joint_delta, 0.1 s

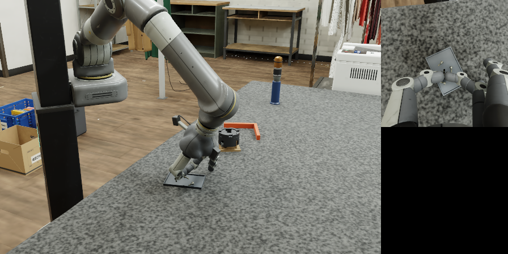R joints 86 55 21 82 -43 88 -113, 207 -497 795, -16 42 -90, 90 44 5, 0, tips 0 -13 158, 30 97 175, 0 10 160, -30 97 175. Torso joints 705. Base. Camera -204 -1452 1339, 38 85 -36, 91 -41 0

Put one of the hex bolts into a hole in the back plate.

R549421536635541294606500t500504498i500498500m500494497r500498501
